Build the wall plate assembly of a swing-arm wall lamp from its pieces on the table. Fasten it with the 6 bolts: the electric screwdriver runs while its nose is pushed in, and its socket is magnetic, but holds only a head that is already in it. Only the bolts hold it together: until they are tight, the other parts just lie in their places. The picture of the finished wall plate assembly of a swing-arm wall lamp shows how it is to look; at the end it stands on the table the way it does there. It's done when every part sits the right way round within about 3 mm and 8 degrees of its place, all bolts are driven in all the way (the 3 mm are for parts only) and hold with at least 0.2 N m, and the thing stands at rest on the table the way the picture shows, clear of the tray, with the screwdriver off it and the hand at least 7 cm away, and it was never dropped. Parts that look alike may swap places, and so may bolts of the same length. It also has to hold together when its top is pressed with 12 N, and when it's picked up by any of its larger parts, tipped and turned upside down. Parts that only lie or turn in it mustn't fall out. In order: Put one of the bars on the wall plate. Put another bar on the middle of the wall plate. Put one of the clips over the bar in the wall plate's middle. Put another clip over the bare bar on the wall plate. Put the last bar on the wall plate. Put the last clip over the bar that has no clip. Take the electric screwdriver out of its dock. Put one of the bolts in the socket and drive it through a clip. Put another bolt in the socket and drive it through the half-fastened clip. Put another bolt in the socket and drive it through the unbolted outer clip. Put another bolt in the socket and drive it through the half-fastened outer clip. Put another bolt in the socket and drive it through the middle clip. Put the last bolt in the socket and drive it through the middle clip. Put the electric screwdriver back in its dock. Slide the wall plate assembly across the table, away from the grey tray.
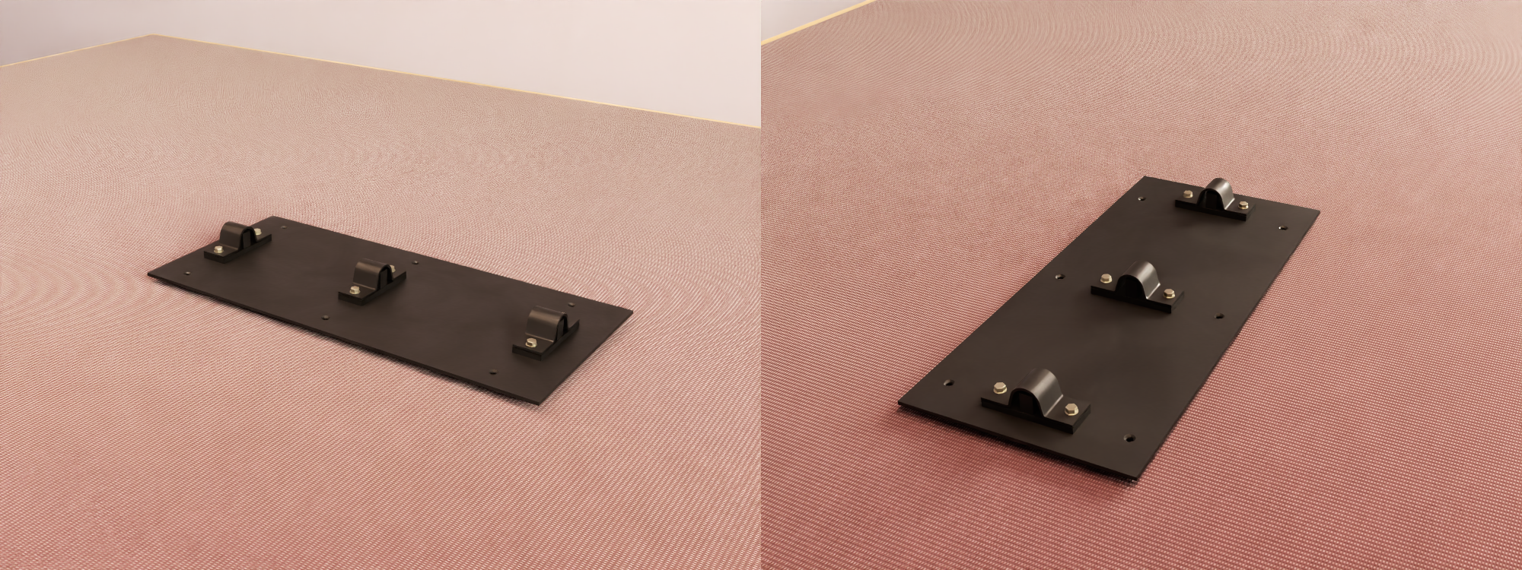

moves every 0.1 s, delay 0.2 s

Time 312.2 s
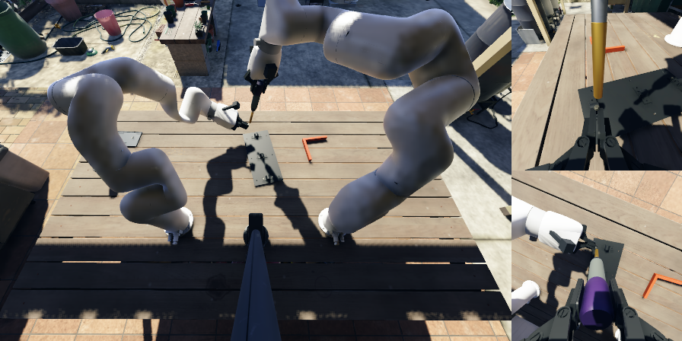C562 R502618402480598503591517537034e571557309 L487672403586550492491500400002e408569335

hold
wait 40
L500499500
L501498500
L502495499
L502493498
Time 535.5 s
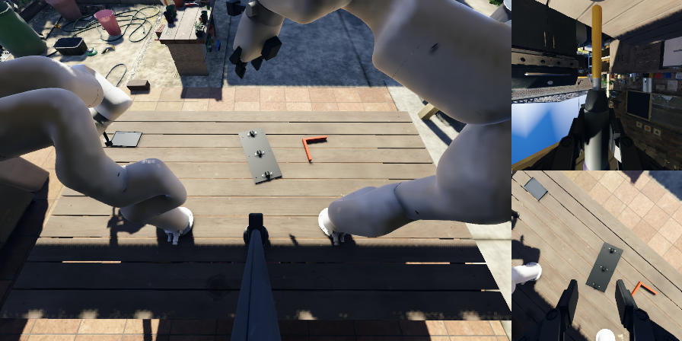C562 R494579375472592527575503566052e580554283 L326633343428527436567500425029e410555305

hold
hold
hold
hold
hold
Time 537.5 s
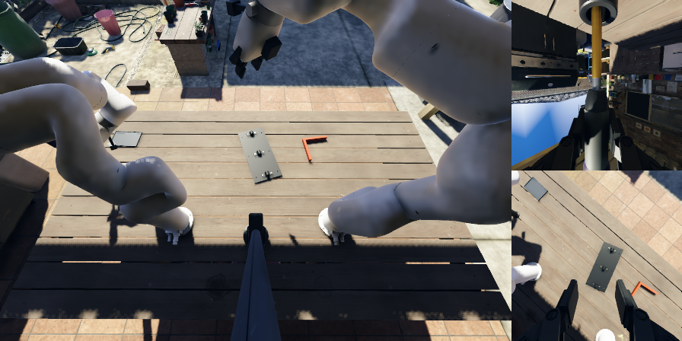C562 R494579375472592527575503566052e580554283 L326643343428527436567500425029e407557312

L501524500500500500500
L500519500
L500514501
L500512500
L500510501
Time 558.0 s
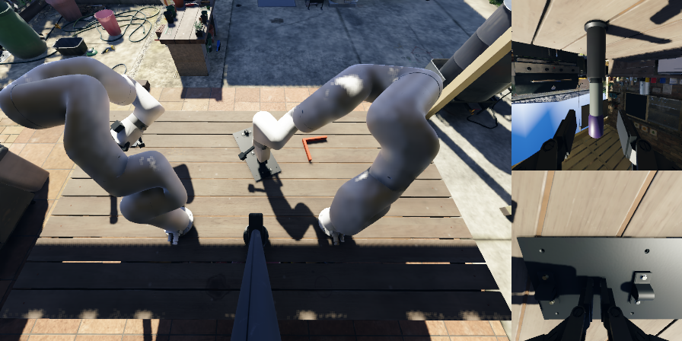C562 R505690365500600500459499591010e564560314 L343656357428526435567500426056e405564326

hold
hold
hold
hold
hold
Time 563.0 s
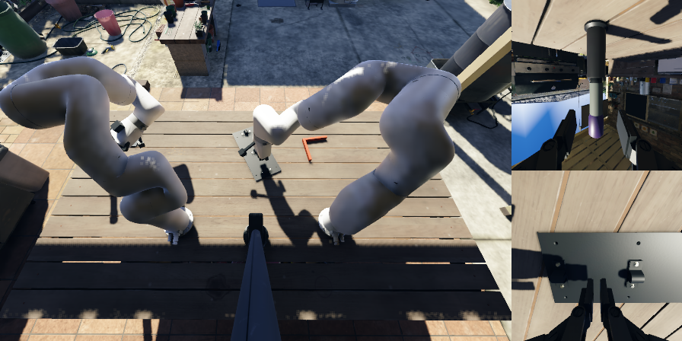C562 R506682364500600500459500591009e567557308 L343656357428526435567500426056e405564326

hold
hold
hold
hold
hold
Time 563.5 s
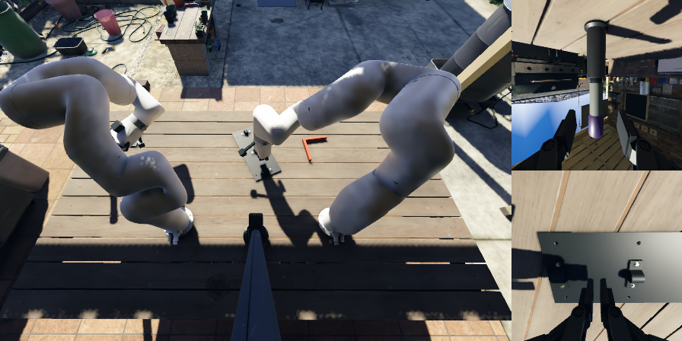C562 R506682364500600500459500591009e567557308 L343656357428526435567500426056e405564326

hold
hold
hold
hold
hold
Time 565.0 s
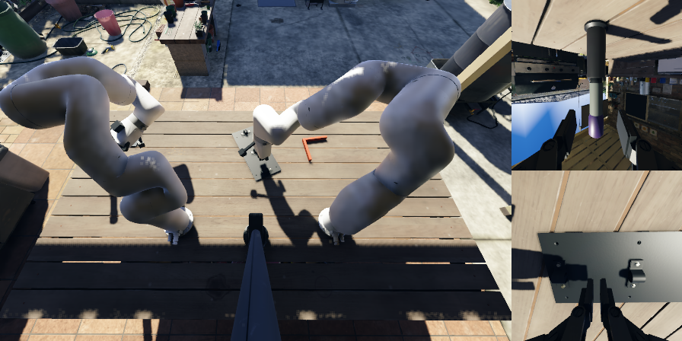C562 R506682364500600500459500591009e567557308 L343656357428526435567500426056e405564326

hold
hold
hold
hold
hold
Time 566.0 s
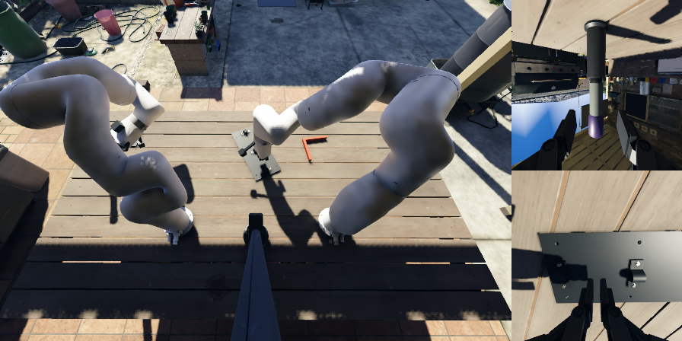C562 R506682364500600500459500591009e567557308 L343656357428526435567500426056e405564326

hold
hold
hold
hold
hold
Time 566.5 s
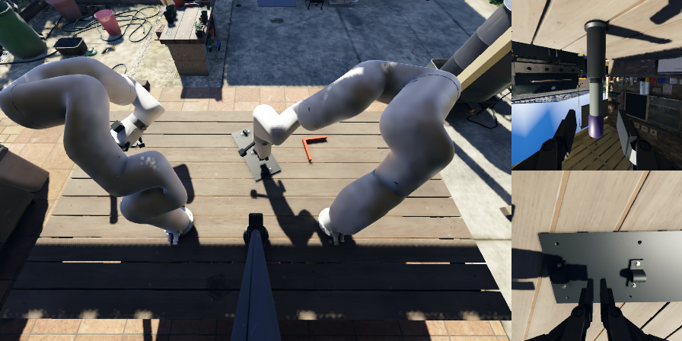C562 R506682364500600500459500591009e567557308 L343656357428526435567500426056e405564326

hold
hold
hold
hold
hold
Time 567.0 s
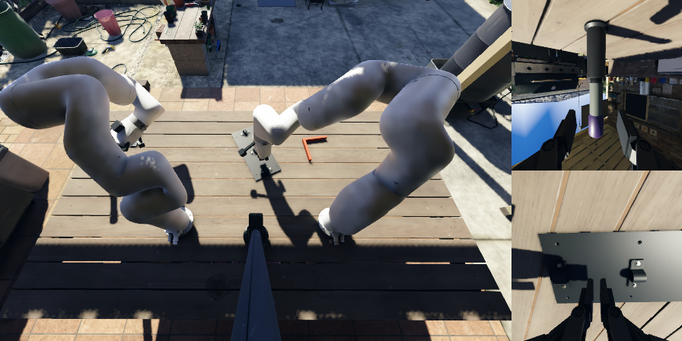C562 R506682364500600500459500591009e567557308 L343656357428526435567500426056e405564326

hold
hold
hold
hold
hold
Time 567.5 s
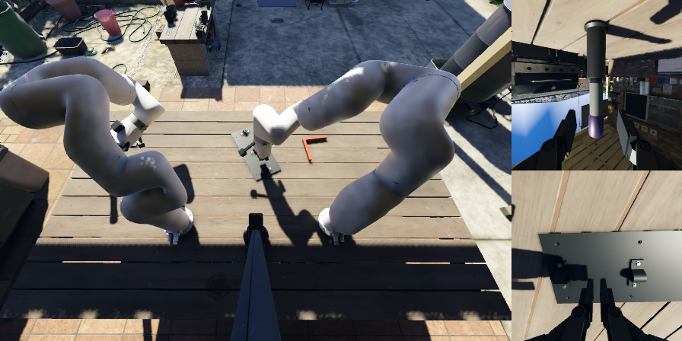C562 R506682364500600500459500591009e567557308 L343656357428526435567500426056e405564326

hold
hold
hold
hold
hold
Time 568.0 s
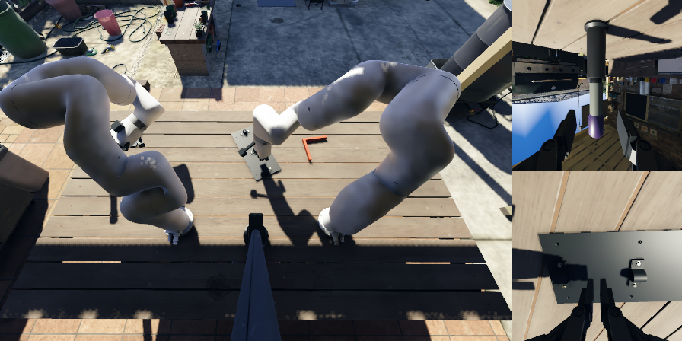C562 R506682364500600500459500591009e567557308 L343656357428526435567500426056e405564326

hold
hold
hold
hold
hold
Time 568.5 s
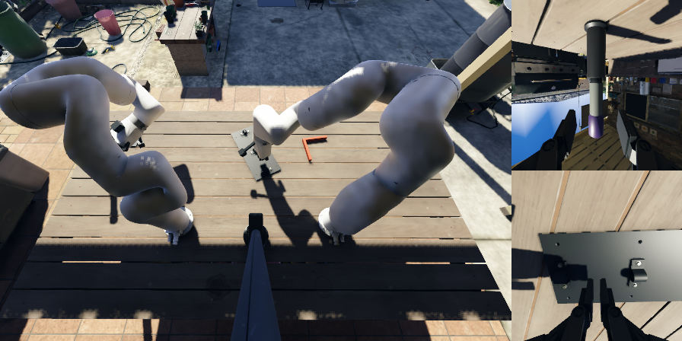C562 R506682364500600500459500591009e567557308 L343656357428526435567500426056e405564326

hold
hold
hold
hold
hold
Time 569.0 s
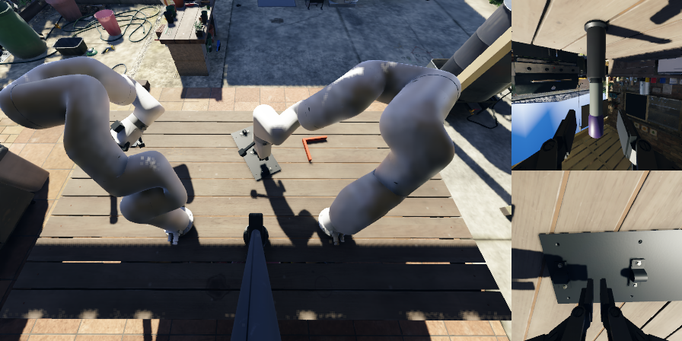C562 R506682364500600500459500591009e567557308 L343656357428526435567500426056e405564326

hold
hold
hold
hold
hold
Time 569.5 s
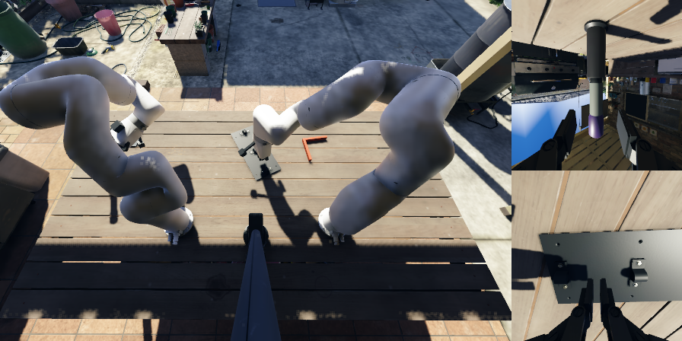C562 R506682364500600500459500591009e567557308 L343656357428526435567500426056e405564326

hold
hold
hold
hold
hold
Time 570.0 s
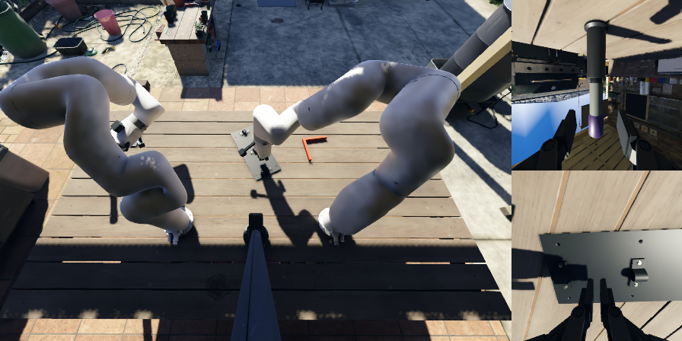C562 R506682364500600500459500591009e567557308 L343656357428526435567500426056e405564326

hold
hold
hold
hold
hold
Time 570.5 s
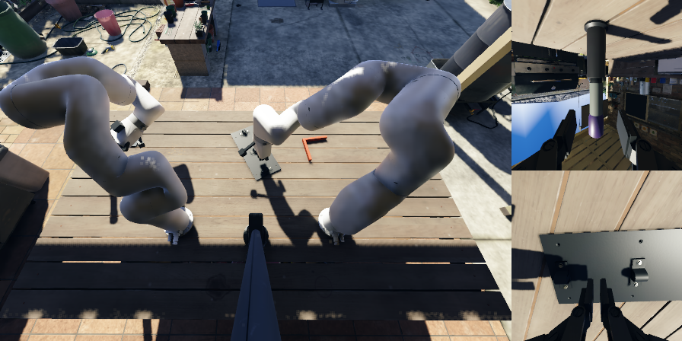C562 R506682364500600500459500591009e567557308 L343656357428526435567500426056e405564326

hold
hold
hold
hold
hold
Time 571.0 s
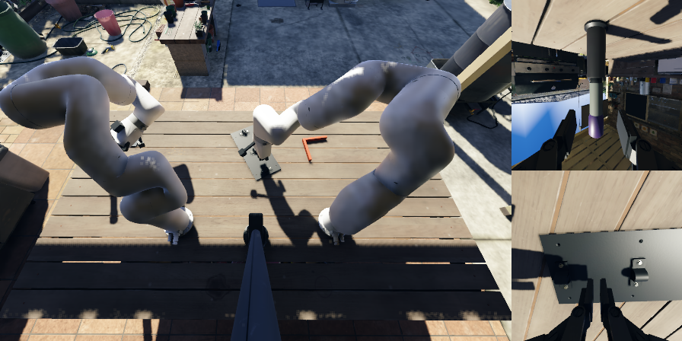C562 R506682364500600500459500591009e567557308 L343656357428526435567500426056e405564326

hold
hold
hold
hold
hold
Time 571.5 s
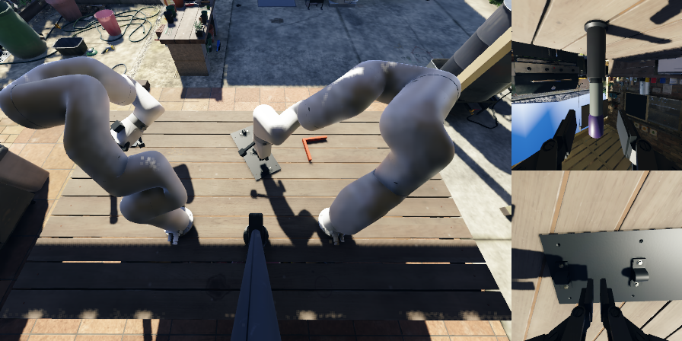C562 R506682364500600500459500591009e567557308 L343656357428526435567500426056e405564326

hold
hold
hold
hold
hold
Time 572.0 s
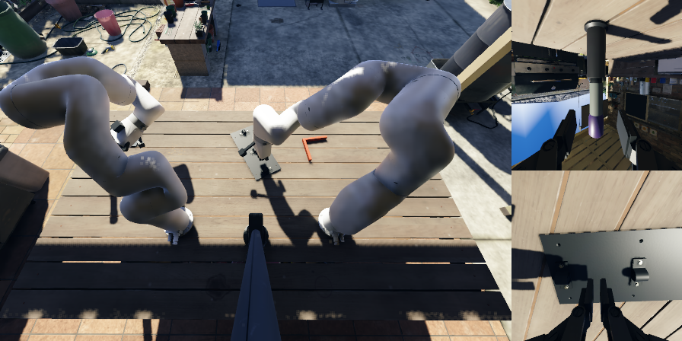C562 R506682364500600500459500591009e567557308 L343656357428526435567500426056e405564326

hold
hold
hold
hold
hold
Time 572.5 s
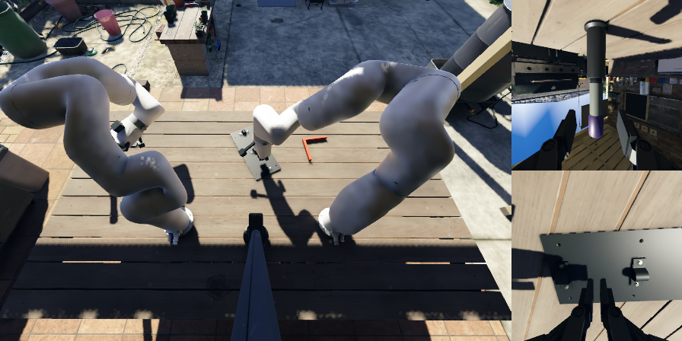C562 R506682364500600500459500591009e567557308 L343656357428526435567500426056e405564326

hold
hold
hold
hold
hold
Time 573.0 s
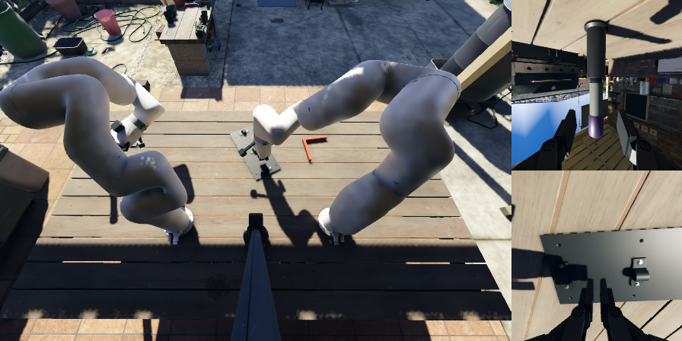C562 R506682364500600500459500591009e567557308 L343656357428526435567500426056e405564326

hold
hold
hold
hold
hold
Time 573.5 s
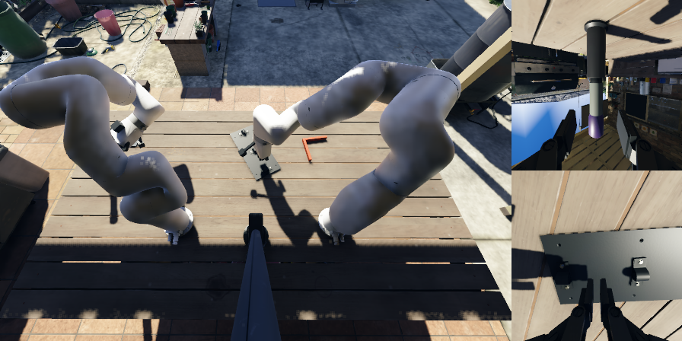C562 R506682364500600500459500591009e567557308 L343656357428526435567500426056e405564326

hold
hold
hold
hold
hold
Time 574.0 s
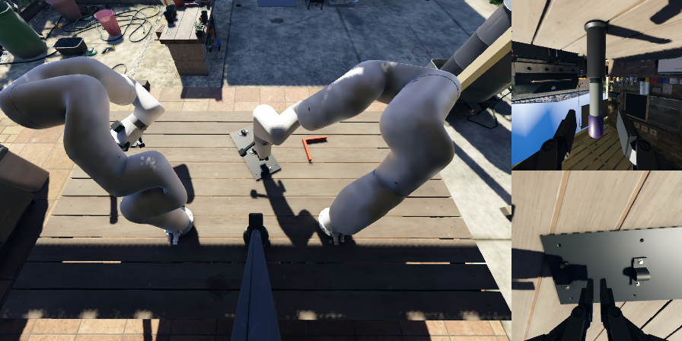C562 R506682364500600500459500591009e567557308 L343656357428526435567500426056e405564326

hold
hold
hold
hold
hold
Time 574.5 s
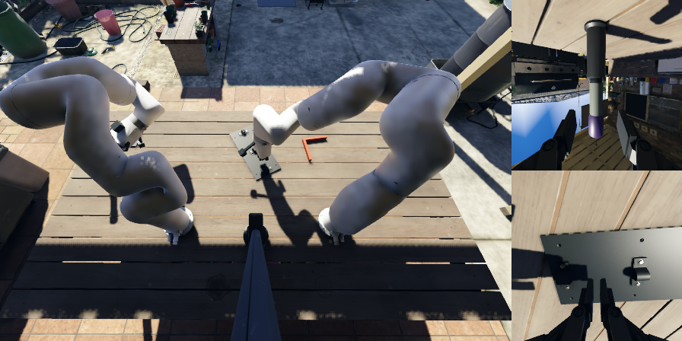C562 R506682364500600500459500591009e567557308 L343656357428526435567500426056e405564326

hold
hold
hold
hold
hold
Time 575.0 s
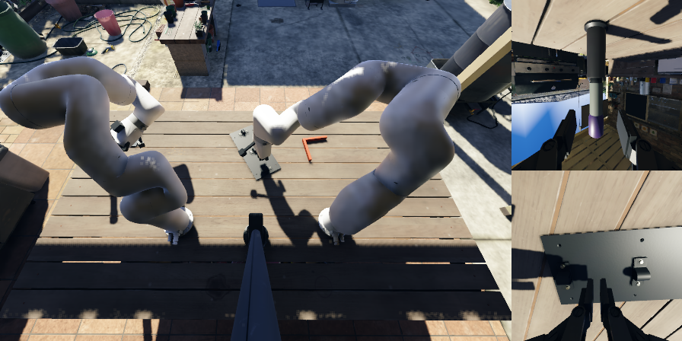C562 R506682364500600500459500591009e567557308 L343656357428526435567500426056e405564326

hold
hold
hold
hold
hold
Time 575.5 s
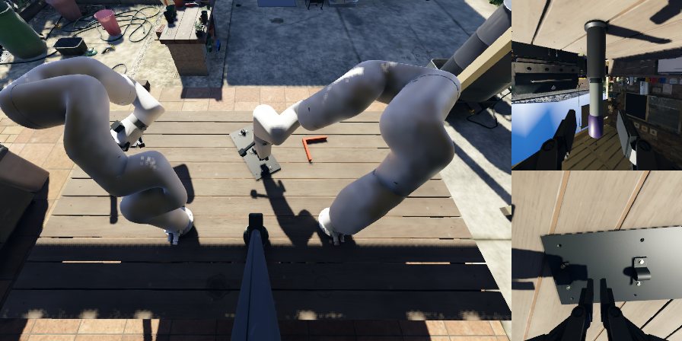C562 R506682364500600500459500591009e567557308 L343656357428526435567500426056e405564326

hold
hold
hold
hold
hold
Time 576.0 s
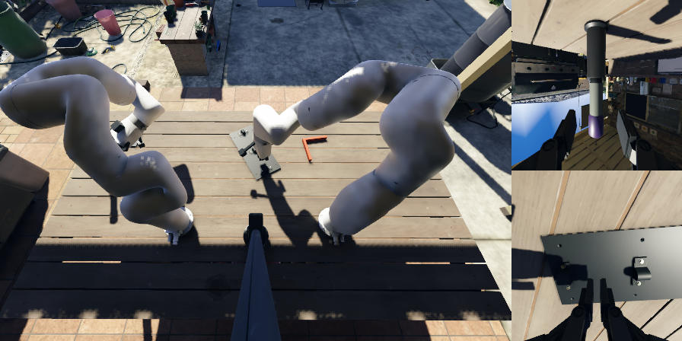C562 R506682364500600500459500591009e567557308 L343656357428526435567500426056e405564326

hold
hold
hold
hold
hold
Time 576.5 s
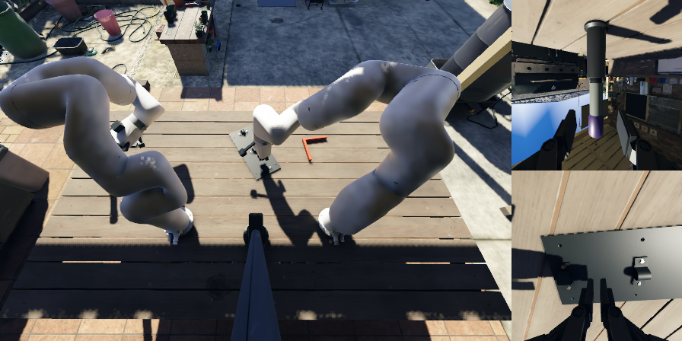C562 R506682364500600500459500591009e567557308 L343656357428526435567500426056e405564326

hold
hold
hold
hold
hold
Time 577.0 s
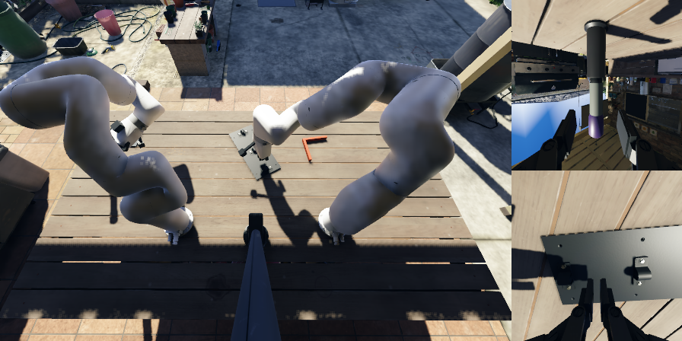C562 R506682364500600500459500591009e567557308 L343656357428526435567500426056e405564326

hold
hold
hold
hold
hold
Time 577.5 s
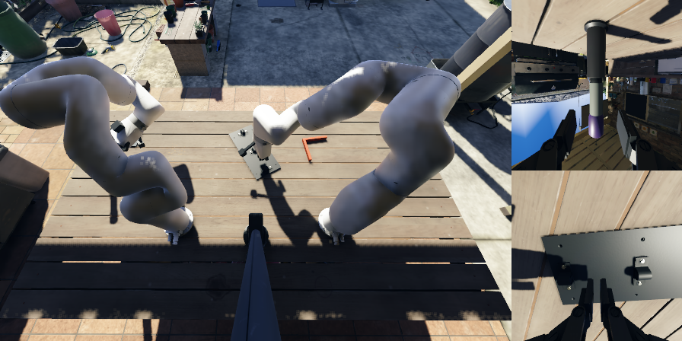C562 R506682364500600500459500591009e567557308 L343656357428526435567500426056e405564326

hold
hold
hold
hold
hold
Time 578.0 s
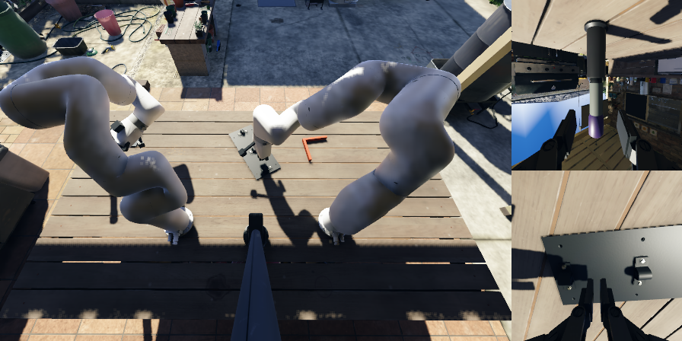C562 R506682364500600500459500591009e567557308 L343656357428526435567500426056e405564326

hold
hold
hold
hold
hold
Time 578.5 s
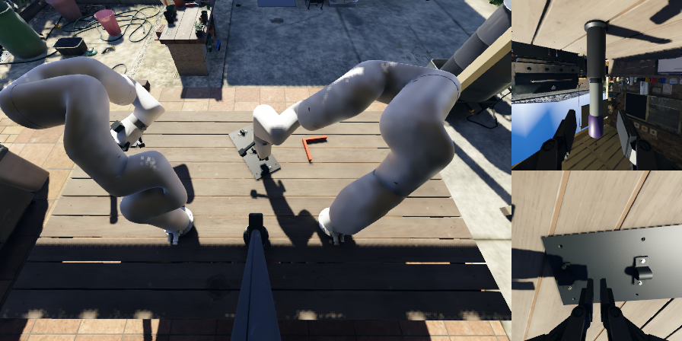C562 R506682364500600500459500591009e567557308 L343656357428526435567500426056e405564326

hold
hold
hold
hold
hold
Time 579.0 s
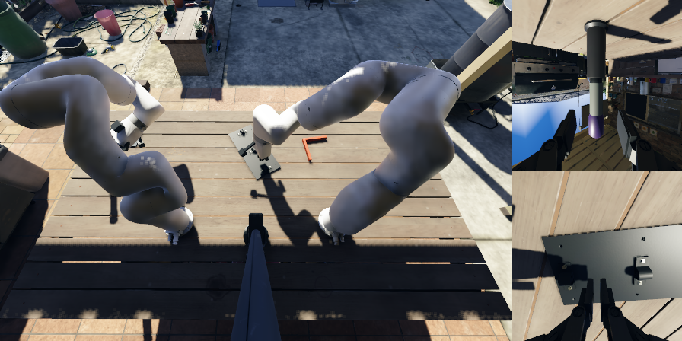C562 R506682364500600500459500591009e567557308 L343656357428526435567500426056e405564326

hold
hold
hold
hold
hold
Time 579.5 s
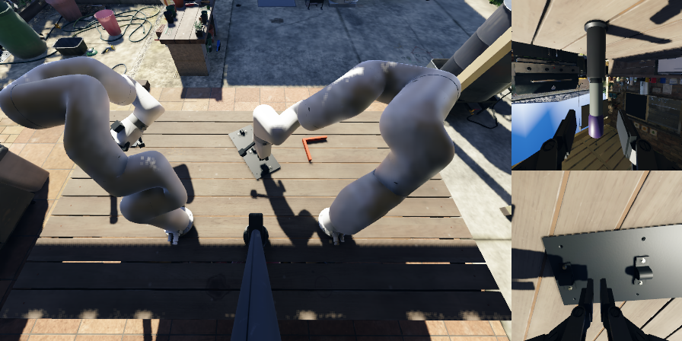C562 R506682364500600500459500591009e567557308 L343656357428526435567500426056e405564326

hold
hold
hold
hold
hold
